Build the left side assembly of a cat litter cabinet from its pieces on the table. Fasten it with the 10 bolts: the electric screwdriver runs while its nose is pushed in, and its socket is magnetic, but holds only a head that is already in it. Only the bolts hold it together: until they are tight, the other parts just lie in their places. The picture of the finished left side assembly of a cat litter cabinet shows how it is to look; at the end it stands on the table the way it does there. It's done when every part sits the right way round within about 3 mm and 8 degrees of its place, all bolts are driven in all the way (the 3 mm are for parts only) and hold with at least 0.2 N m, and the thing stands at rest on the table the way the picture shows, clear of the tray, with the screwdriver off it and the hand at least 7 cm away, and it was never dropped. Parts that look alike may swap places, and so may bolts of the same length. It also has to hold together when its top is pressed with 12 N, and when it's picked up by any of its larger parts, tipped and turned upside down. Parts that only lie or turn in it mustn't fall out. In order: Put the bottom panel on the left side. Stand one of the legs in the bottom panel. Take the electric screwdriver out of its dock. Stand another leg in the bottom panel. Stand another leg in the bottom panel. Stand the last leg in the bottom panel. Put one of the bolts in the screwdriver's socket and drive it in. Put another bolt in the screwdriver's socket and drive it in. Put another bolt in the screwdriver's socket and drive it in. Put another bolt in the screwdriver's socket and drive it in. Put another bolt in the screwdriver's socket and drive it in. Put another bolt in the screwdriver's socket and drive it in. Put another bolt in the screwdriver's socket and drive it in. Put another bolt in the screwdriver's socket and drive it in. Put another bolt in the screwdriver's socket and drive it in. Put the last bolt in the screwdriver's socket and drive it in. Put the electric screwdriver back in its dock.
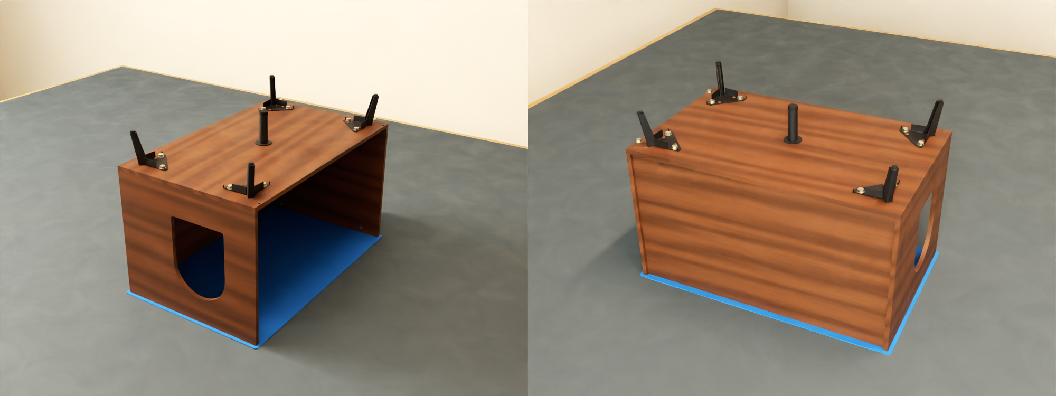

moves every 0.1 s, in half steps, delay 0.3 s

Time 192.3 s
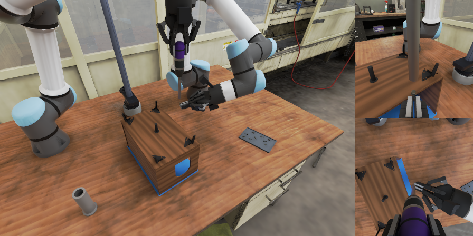C540 R500552399501600500597499525033 L503605400407537500500500600002

R500510500500524500500
R500508500500516500500
R500504500500510500500
R499502502
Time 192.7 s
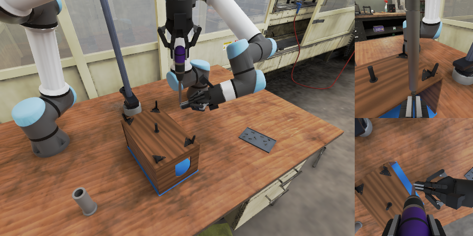C540 R500555399501600500600499502033 L503605400407537500500500600002

R500502500500496500500
R500500500500480500500
R500500500500468500500
R500498500500464500500
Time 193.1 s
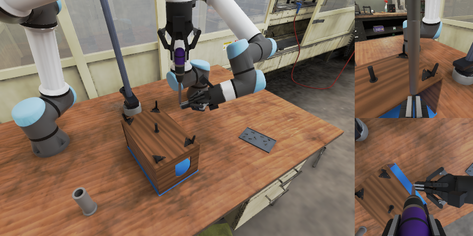C540 R500556399501600500600499499033 L503605400407537500500500600002

R500498500500462500500
R500498500500462500500
R500498500500464500500
R500498500500464500500
